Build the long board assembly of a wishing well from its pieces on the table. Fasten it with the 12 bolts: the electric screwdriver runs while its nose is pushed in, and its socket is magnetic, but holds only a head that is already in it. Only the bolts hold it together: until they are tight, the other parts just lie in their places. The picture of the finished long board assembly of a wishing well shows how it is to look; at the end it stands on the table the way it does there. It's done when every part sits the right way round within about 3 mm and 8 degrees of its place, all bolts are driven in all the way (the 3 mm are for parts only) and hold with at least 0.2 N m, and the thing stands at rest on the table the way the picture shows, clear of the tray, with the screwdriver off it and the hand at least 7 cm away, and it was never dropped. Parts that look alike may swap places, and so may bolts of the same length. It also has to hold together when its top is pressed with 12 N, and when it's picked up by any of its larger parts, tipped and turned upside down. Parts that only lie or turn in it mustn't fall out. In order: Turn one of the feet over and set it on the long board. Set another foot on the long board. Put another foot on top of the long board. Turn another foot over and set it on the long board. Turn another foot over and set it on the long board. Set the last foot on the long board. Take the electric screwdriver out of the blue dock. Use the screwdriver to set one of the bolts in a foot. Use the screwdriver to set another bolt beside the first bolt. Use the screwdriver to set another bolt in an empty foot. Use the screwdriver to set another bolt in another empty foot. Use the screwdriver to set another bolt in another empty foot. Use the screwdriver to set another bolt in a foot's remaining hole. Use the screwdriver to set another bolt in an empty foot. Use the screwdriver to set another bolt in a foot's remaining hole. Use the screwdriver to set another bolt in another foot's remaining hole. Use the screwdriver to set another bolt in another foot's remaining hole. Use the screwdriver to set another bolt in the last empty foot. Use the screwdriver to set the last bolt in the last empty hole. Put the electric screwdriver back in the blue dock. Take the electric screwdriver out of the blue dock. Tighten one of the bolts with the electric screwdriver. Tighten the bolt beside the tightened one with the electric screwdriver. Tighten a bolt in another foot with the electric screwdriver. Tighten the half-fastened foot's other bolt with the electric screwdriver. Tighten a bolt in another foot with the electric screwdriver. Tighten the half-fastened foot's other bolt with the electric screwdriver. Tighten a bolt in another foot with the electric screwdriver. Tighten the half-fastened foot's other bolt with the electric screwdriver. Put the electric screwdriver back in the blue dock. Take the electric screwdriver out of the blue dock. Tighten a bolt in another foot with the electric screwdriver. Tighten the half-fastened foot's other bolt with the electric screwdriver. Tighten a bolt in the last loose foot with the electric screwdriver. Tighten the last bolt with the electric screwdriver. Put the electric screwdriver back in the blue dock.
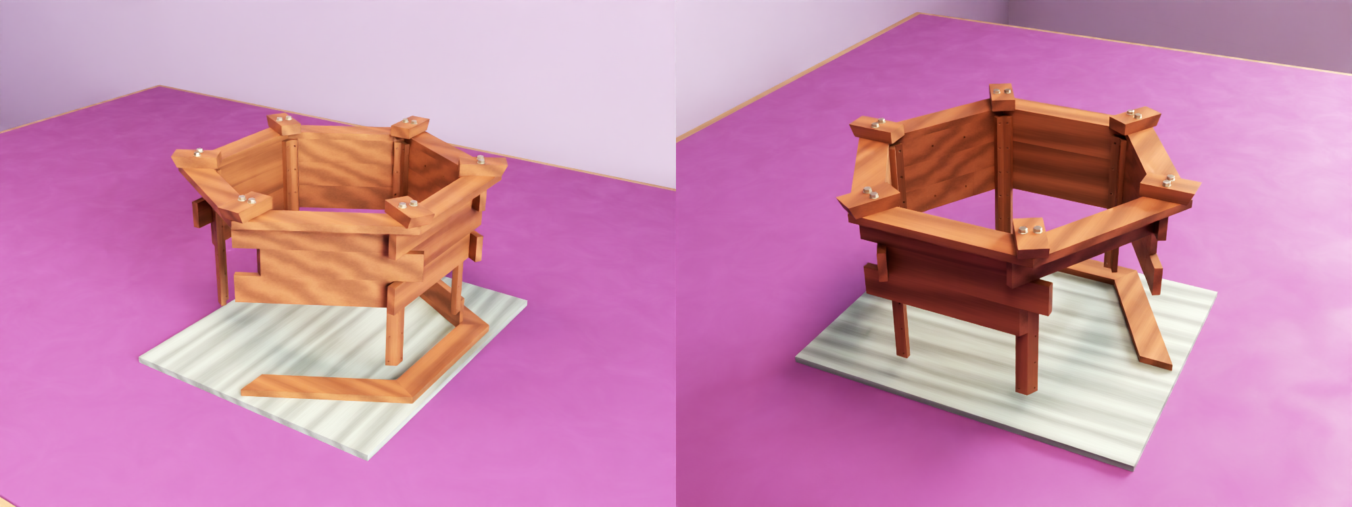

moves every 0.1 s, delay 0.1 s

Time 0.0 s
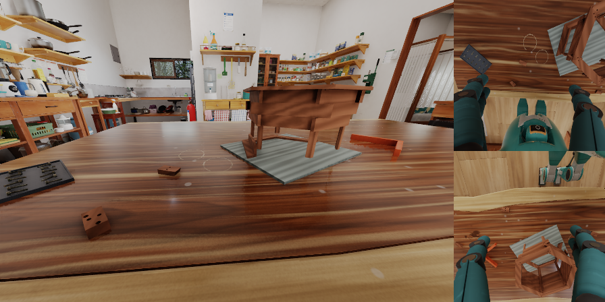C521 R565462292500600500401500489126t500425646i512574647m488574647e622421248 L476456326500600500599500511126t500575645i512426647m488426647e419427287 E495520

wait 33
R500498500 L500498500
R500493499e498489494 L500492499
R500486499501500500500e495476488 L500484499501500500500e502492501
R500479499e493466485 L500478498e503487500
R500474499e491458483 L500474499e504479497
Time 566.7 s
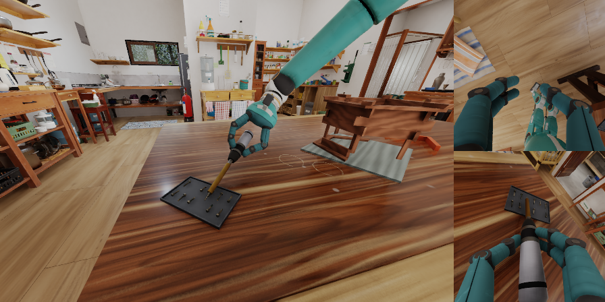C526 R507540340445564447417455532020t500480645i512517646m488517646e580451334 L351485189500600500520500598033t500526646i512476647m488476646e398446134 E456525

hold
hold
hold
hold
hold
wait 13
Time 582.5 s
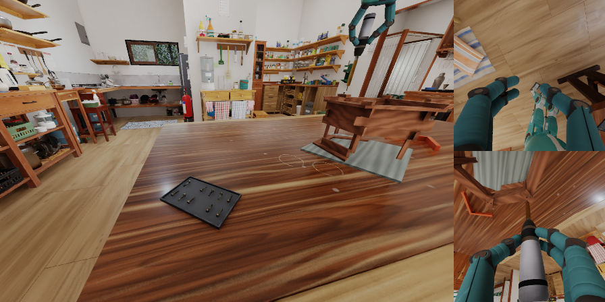C526 R614467408515592536410497544020t500481645i512517646m488518646e600439317 L351485189500600500520500598033t500526646i512476647m488476646e398446134 E456525

hold
hold
hold
hold
hold
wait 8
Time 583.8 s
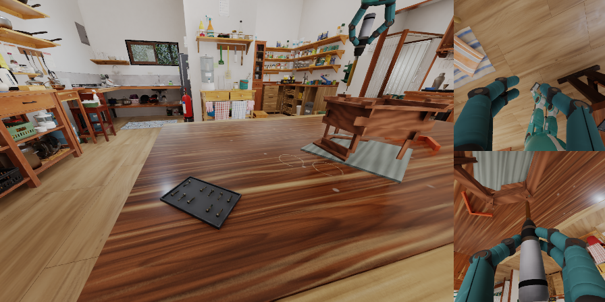C526 R614467408515592536410497544020t500481645i512517646m488518646e600439317 L351485189500600500520500598033t500526646i512476647m488476646e398446134 E456525

hold
hold
hold
hold
hold
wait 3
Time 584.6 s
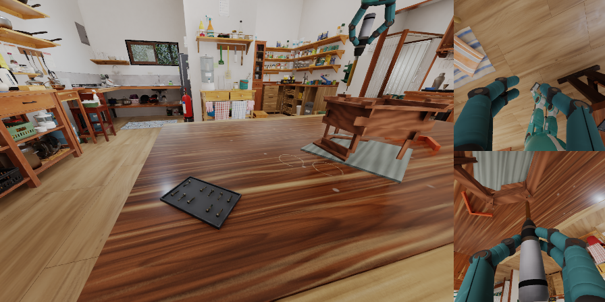C526 R614467408515592536410497544020t500481645i512517646m488518646e600439317 L351485189500600500520500598033t500526646i512476647m488476646e398446134 E456525

hold
hold
hold
hold
hold
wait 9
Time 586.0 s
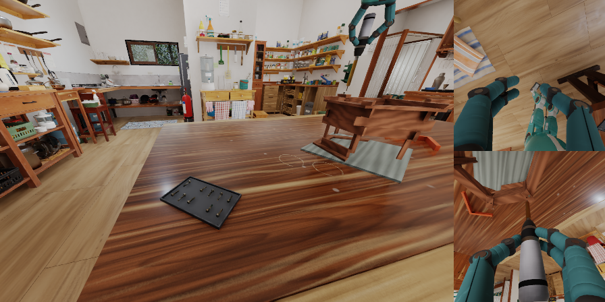C526 R614467408515592536410497544020t500481645i512517646m488518646e600439317 L351485189500600500520500598033t500526646i512476647m488476646e398446134 E456525

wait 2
R499501498
R499503497
R499503497
R499503498i500482493
R500503499
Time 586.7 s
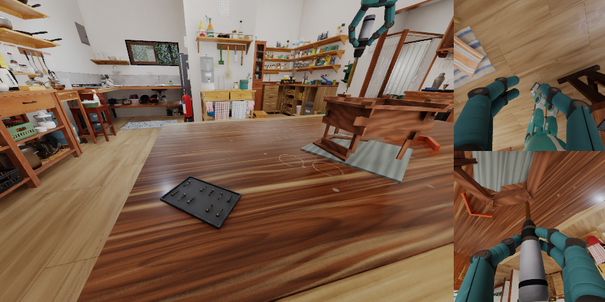C526 R613469407515592536410497544020t500481645i512517646m488518646e601439315 L351485189500600500520500598033t500526646i512476647m488476646e398446134 E456525

R500503499
R500503499
R500503500
R500503500
R500505500
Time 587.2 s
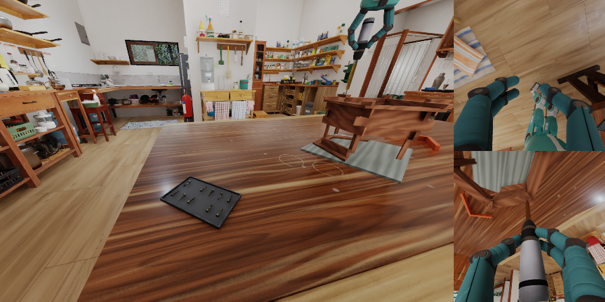C526 R613471407515592536410497544020t500481644i512517646m488518646e602439314 L351485189500600500520500598033t500526646i512476647m488476646e398446134 E456525

R500506500
R501505500
R500503499
R500503499
R500503500
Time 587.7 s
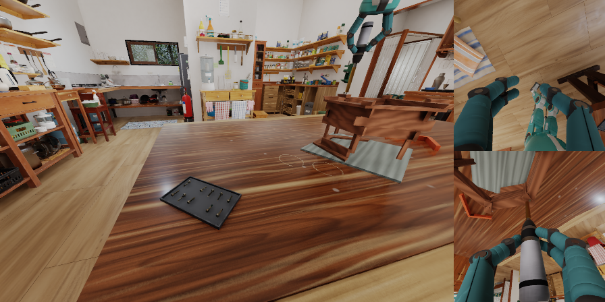C526 R613473406515592536410497544020t500481644i512517646m488518646e603439313 L351485189500600500520500598033t500526646i512476647m488476646e398446134 E456525

R500504501
R500505501
Rt500524489
R500504500
hold
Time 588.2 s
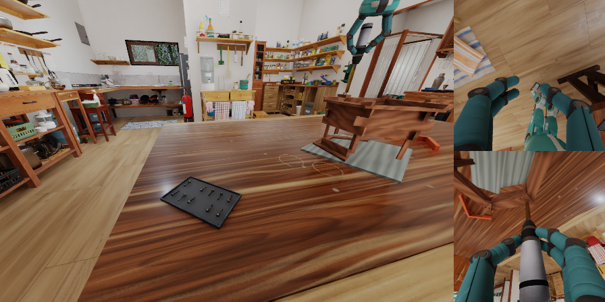C526 R613474406515592536410497544020t500481644i512517646m488518646e604439313 L351485189500600500520500598033t500526646i512476647m488476646e398446134 E456525

hold
hold
R500504501
hold
hold
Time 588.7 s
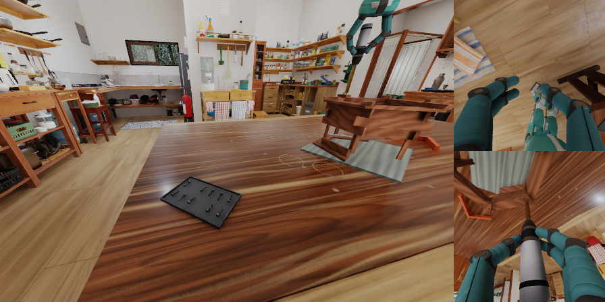C526 R613474407515592536410497544020t500481644i512517646m488518646e604439313 L351485189500600500520500598033t500526646i512476647m488476646e398446134 E456525

hold
hold
hold
hold
hold
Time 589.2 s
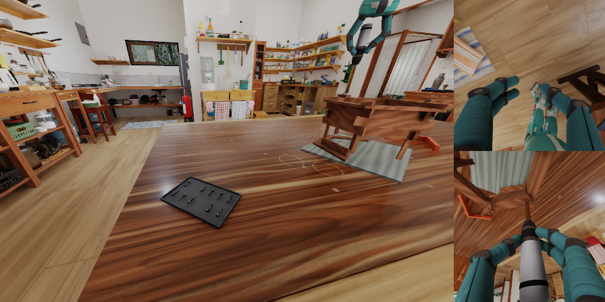C526 R613474407515592536410497544020t500481644i512517646m488518646e604439313 L351485189500600500520500598033t500526646i512476647m488476646e398446134 E456525

hold
hold
hold
hold
Rt500519493i500486495m500483494
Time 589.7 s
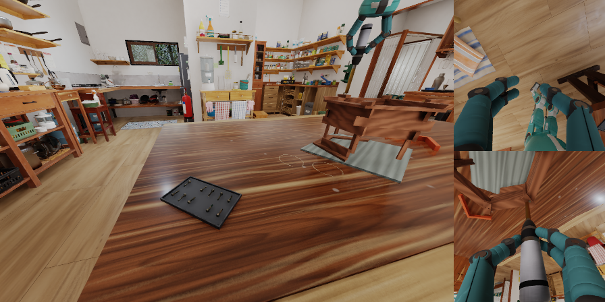C526 R613474407515592536410497544020t500481644i512517646m488518646e604439313 L351485189500600500520500598033t500526646i512476647m488476646e398446134 E456525

R501501500t500515495i500489496m500487495
R501501500502500503500t500512496i500492497m500489496
R501501499506500508500t500510497i500494498m500491497
R502502499510500511500t500508497i500495498m500491497
R502502499513500512500t500507498m500492497
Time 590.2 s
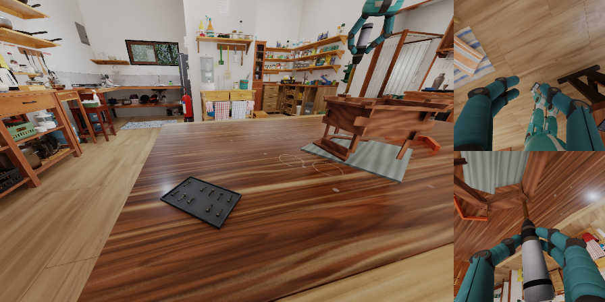C526 R614474406508591542411488544021t500481645i512518646m488519647e606439310 L351485189500600500520500598033t500526646i512476647m488476646e398446134 E456525

R500502499514501508500t500505499i500495499
R499502499512502501500t500504500m500491497
R498502499511503497500t500503500e512502480
R498502500511503496500
R498502500511503496500t500503500i500495499
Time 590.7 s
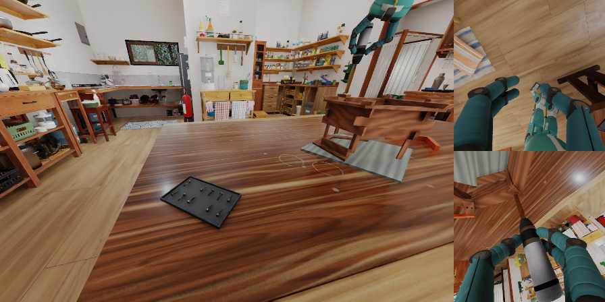C526 R614474406506579561413474542023t500481644i512519647m488522648e615439298 L351485189500600500520500598033t500526646i512476647m488476646e398446134 E456525

R499502500510503496500i500496499
R499502500510503496500m500491496
R499502500511503495500i500497499
R499502500507502493500
R499501501500501490500i500498500
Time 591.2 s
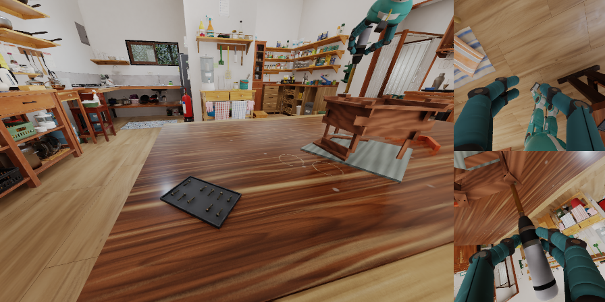C526 R613474406516566574413474542024t500479645i512518646m488522647e617437290 L351485189500600500520500598033t500526646i512476647m488476646e398446134 E456525

R498500502495501487500m500490496
R499500502493501486500
R500500501495500489500t500506498
R500500500498500495500
Rm500493498
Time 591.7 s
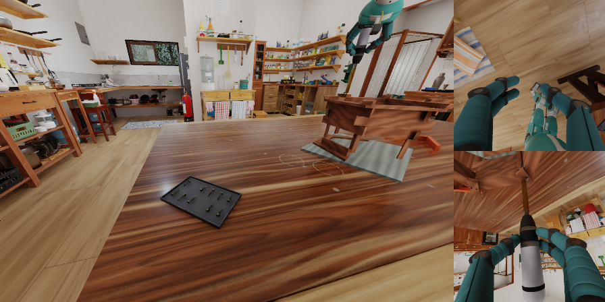C526 R613474406531566568410496544024t500478646i512518646m488519646e614434293 L351485189500600500520500598033t500526646i512476647m488476646e398446134 E456525

hold
Rt500507498
R501500500499500499500t500508497i500497499
R501500501497500500500t500516494i500491497m500487496e500504504
R500500501495500502500t500525488i500484494m500480492
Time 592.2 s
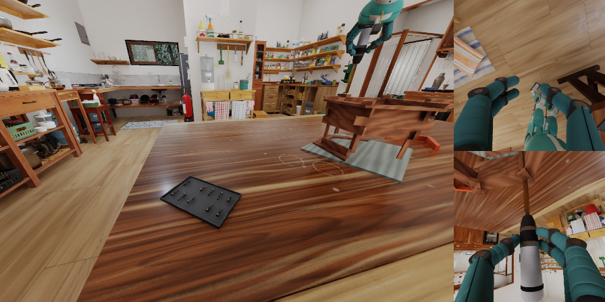C526 R613474406531567567410497544024t500478646i512518646m488519646e614434294 L351485189500600500520500598033t500526646i512476647m488476646e398446134 E456525

R500500501494500503500t500528487i500481493m500479491
R501500501494500503500m500478491
R501500501495500502500t500526488
hold
hold
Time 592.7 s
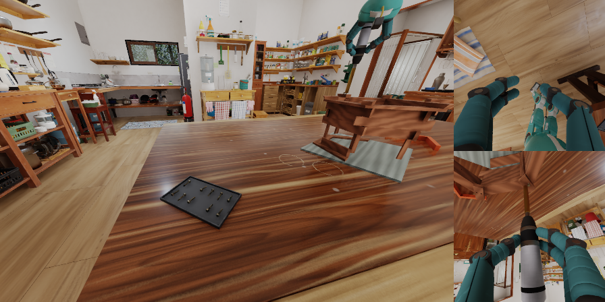C526 R613474406527575561410497544021t500480645i512518646m488518646e613435298 L351485189500600500520500598033t500526646i512476647m488476646e398446134 E456525

hold
hold
hold
R500499500
R500497499
R500493500
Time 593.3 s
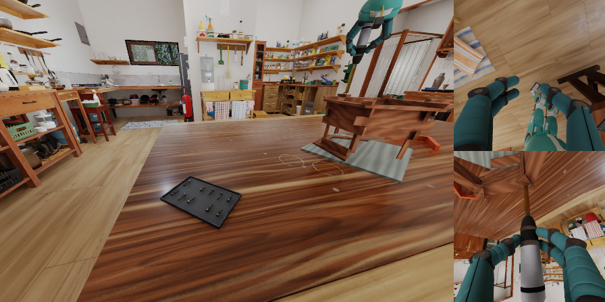C526 R613474406528575561410497544022t500480645i512518646m488518646e613435298 L351485189500600500520500598033t500526646i512476647m488476646e398446134 E456525

R501489500
R501487500
R501489502
R501490504
R501492504
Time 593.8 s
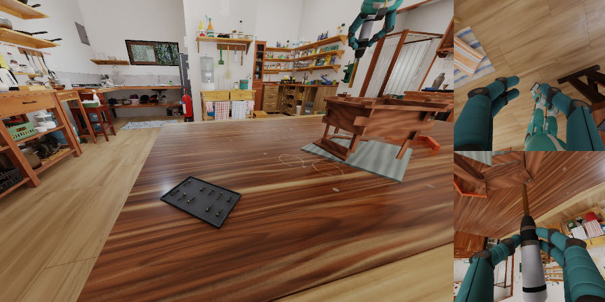C526 R614469407528575561410497544022t500480645i512518646m488518646e612435298 L351485189500600500520500598033t500526646i512476647m488476646e398446134 E456525

R501495502
R500497500
hold
hold
hold
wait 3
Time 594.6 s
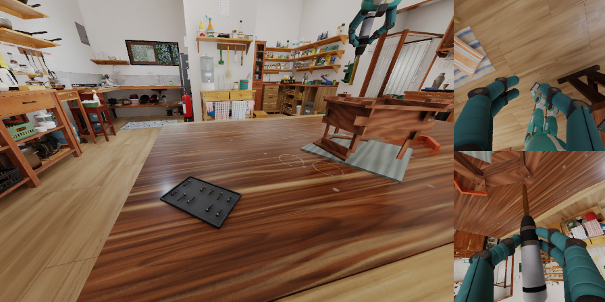C526 R614467408528575561410497544022t500480645i512518646m488518646e612435299 L351485189500600500520500598033t500526646i512476647m488476646e398446134 E456525

hold
hold
hold
hold
hold
hold
hold
hold
hold
hold
hold
hold
hold
hold
hold
Rm500479491
hold
hold
hold
hold
hold
hold
Rt500526487
hold
hold
Rt500526488
Rm500478491
hold
hold
hold
hold
hold
hold
hold
hold
hold
hold
hold
hold
hold
hold
hold
hold
hold
hold
hold
hold
hold
hold
hold
hold
hold
hold
hold
hold
hold
hold
hold
hold
hold
hold
hold
hold
hold
hold
hold
hold
hold
hold
hold
hold
hold
Ri500480492
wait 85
Rt500525488
hold
Rm500479492
R499496499500499500500
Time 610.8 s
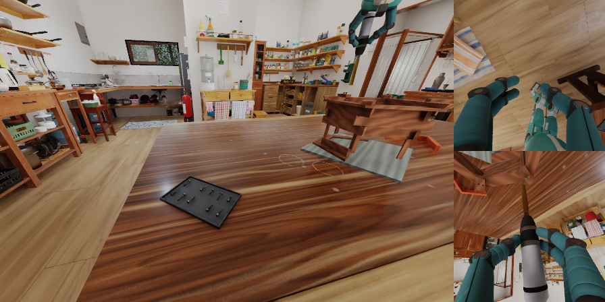C526 R614467408528575561410497544021t500480645i512518646m488519646e612435299 L351485189500600500520500598033t500526646i512476647m488476646e398446134 E456525

R496488497500496500500
R491483492500491500500m500478491
R483487485499483500500
R477494481498476500500e513506481
R473499480497473500500
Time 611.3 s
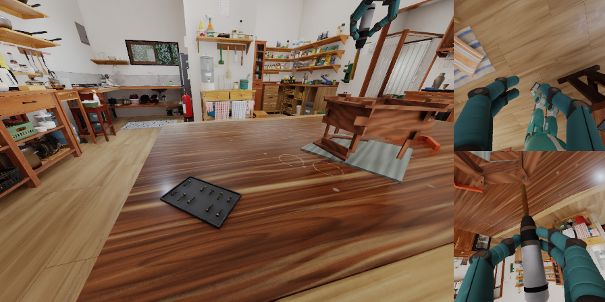C526 R610462404519575563405498531021t500480645i512518646m488519646e614434295 L351485189500600500520500598033t500526646i512476647m488476646e398446134 E456525

R471501480497472500500
R469502479496471500500
R468501478496472499500e506511494
R465500477496472498500
R464500478496472498500
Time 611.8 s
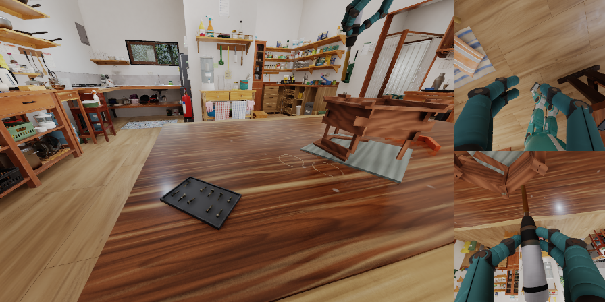C526 R593463393487579560402499479021t500480645i512518646m488519646e619440288 L351485189500600500520500598033t500526646i512476647m488476646e398446134 E456525

R463502477496472498500
R460504475496472497500e500507506
R459505476496473496500
R457507476496473495500
R456509475497473494500e495502513
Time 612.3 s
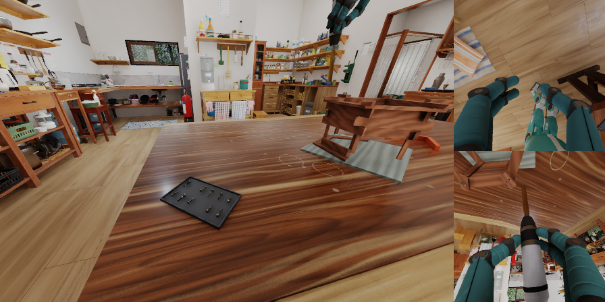C526 R572465379464584541425501434021t500480645i512518646m488519646e619443290 L351485189500600500520500598033t500526646i512476647m488476646e398446134 E456525

R456511473497474494500
R456514472497475494500i500480491
R459516473498477493500
R460518472499478493500e492500515
R460519471499479493500
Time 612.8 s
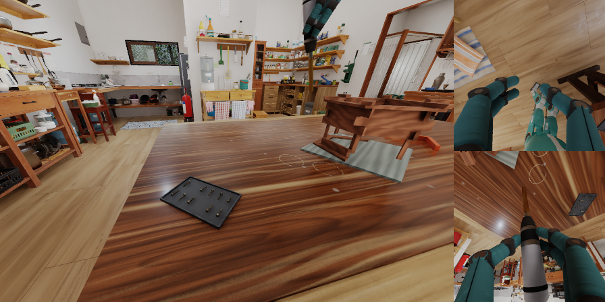C526 R548472364461590519465504407021t500480645i512518646m488519646e616442297 L351485189500600500520500598033t500526646i512476647m488476646e398446134 E456525

R461518470500481493500
R460517469501481492500
R461517468501481492500
R462517468501483492500t500525489
R463518468502484493500
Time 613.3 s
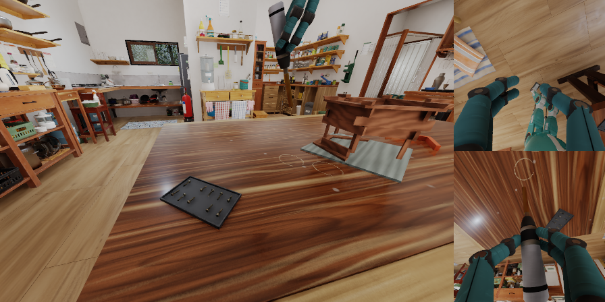C526 R527483346470595506503508400021t500480645i512518646m488519646e609440307 L351485189500600500520500598033t500526646i512476647m488476646e398446134 E456525

R464519467503484492500
R464519466503485492500
R464520465504485492500
R465522463505486492500i500480492e453500534
R465522463505487492500
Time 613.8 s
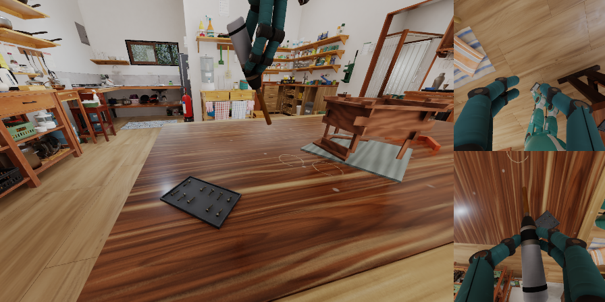C526 R508493328484599506533511406021t500480645i512518646m488519646e592440324 L351485189500600500520500598033t500526646i512476647m488476646e398446134 E456525

R466522463506487492500
R466524463506488492500e428504526
R466524465507489493500
R467524465507490493500
R468525464508490492500
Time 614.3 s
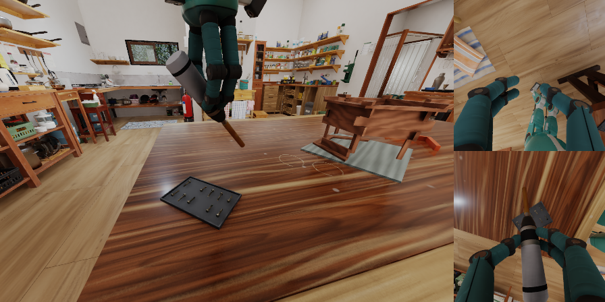C526 R489507308496599515555515418021t500480645i512518646m488519646e555442338 L351485189500600500520500598033t500526646i512476647m488476646e398446134 E456525

R468525464508490492500e414510490
R469525464509491493500
R471523466509493494500
R474523469508494494500
R478523475507494495500
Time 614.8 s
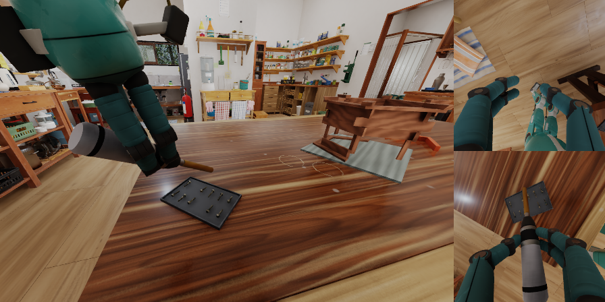C526 R473521289507595531570518431021t500480645i512518646m488519646e510449331 L351485189500600500520500598033t500526646i512476647m488476646e398446134 E456525

R484523481506496496500
R489521487504497497500
R494518493502498499500
R498513497
R499505499500500500500
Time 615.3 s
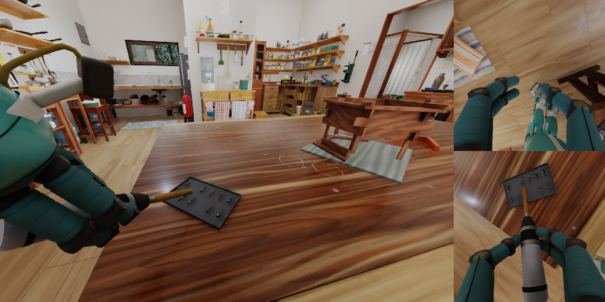C526 R465533280511590541576519438021t500480645i512518646m488519646e492457319 L351485189500600500520500598033t500526646i512476647m488476646e398446134 E456525

R500501500
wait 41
Rm500478491
hold
hold
hold
hold
hold
hold
hold
hold
hold
hold
hold
hold
hold
hold
hold
hold
hold
hold
hold
hold
hold
hold
hold
hold
hold
hold
hold
hold
hold
hold
hold
hold
hold
hold
hold
hold
hold
hold
hold
hold
R501500503e501496501
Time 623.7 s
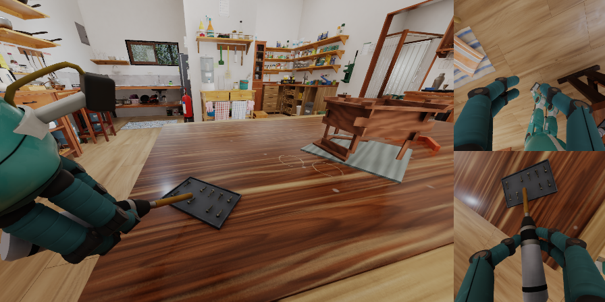C526 R465534280511590541576519438021t500480645i512518646m488519646e491458319 L351485189500600500520500598033t500526646i512476647m488476646e398446134 E456525

R502501506
R504501509
R505501512
R505503512
R504504511
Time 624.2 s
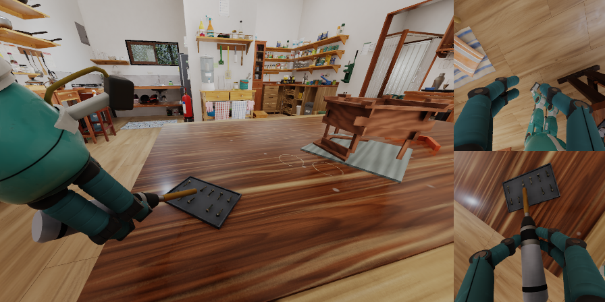C526 R467535285511590541576519438021t500480645i512518646m488519646e494457322 L351485189500600500520500598033t500526646i512476647m488476646e398446134 E456525

R503504508
R502503505
R502502504
R502501504
R502501503
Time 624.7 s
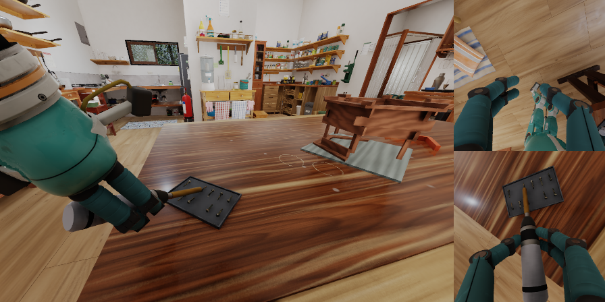C526 R468537288511590541576519438021t500480645i512518646m488519646e497458325 L351485189500600500520500598033t500526646i512476647m488476646e398446134 E456525

R501501502i500481492
R501501501
R501501501
R501502501
R501502501
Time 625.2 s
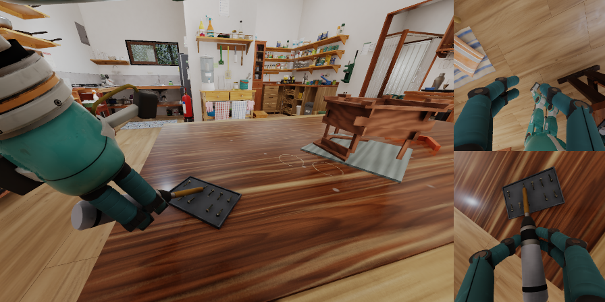C526 R469538289511590541576519438021t500480645i512518646m488519646e498458325 L351485189500600500520500598033t500526646i512476647m488476646e398446134 E456525

hold
hold
hold
Rm500477490
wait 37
R500499501
R500500502
R501500502
hold
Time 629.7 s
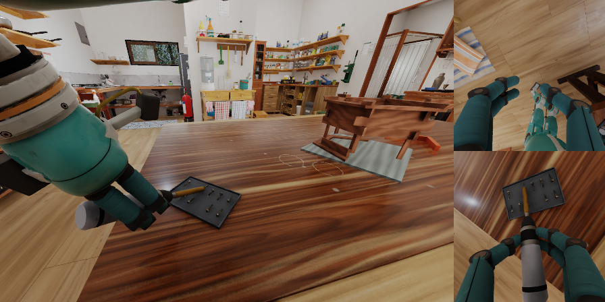C526 R469538290511590541576519438021t500480645i512518646m488519646e499459326 L351485189500600500520500598033t500526646i512476647m488476646e398446134 E456525

R501500501
R501500502
R501499502
R501499501
R501499501
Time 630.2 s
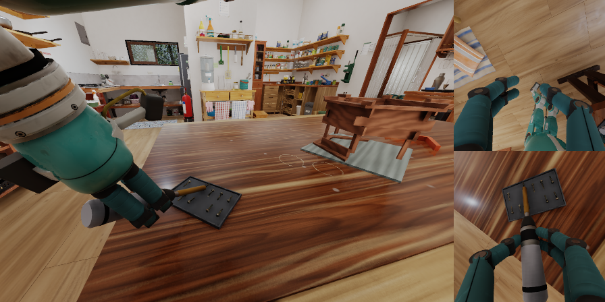C526 R470539291511590541576519438021t500480645i512518646m488519646e499459326 L351485189500600500520500598033t500526646i512476647m488476646e398446134 E456525

hold
hold
R500500501
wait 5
R501500502
hold
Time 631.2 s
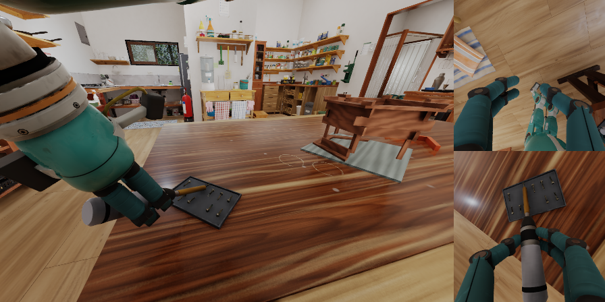C526 R470538291511590541576519438021t500480645i512518646m488519646e500459327 L351485189500600500520500598033t500526646i512476647m488476646e398446134 E456525

R501500502500500501500
R501500501501501501500
R501502500502501500500i500481493
R501504500503501500500
R500505499506502503500
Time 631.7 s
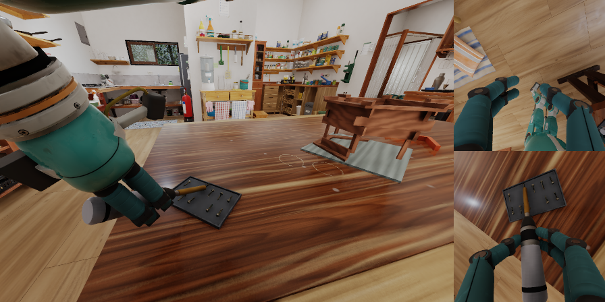C526 R470538291510590542575521438021t500480645i512518646m488518646e499459326 L351485189500600500520500598033t500526646i512476647m488476646e398446134 E456525

R500506499508504505500
R500505500505501500500
R500503500500497492500
R498502499496495488500
R498503498495495488500
